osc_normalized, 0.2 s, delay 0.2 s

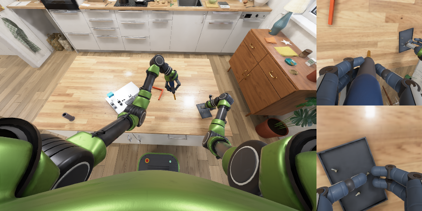R 577 -429 26, 23 -18 -96, -1 -98 18, 8, tips 0 -13 129, 12 12 130, -12 12 131. L 606 -93 254, -16 -25 -95, -7 -96 26, 18, tips 0 17 144, 12 -18 146, -12 -20 146. Base. Camera 102 1 876, 50 2 -87, 4 -100 0

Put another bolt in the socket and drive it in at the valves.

[0.000, 0.001, -0.028, 0.000, 0.000, 0.000, 0.88, 0.000, 0.000, 0.000, 0.000, 0.000, 0.000, 0.000, 0.000, 0.000, 0.000, 0.000, 0.000, 0.000, 0.000, 0.000, 0.94, 0.000, 0.000, 0.000, 0.000, 0.000, 0.000, 0.000, 0.000, 0.000, 0.000, 0.000, 0.000]
